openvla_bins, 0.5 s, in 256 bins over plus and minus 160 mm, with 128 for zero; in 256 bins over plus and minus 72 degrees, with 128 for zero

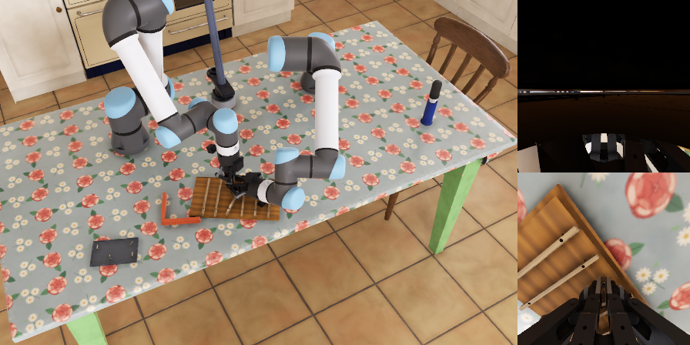R -100 21 1821, 2 68 73, 64 -57 51, 4. L -84 34 1815, -71 -18 69, -64 57 -51, 37. Camera 2151, -1 -68 -73

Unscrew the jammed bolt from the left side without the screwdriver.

128 128 128 128 128 128 1 127 128 129 128 128 128 58
